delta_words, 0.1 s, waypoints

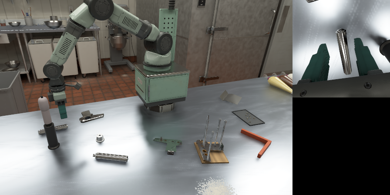R -392 490 813, 0 100 0, 46 0 -89, 44. Camera 579, 1 44 90, 100 -1 0

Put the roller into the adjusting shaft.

R down 9
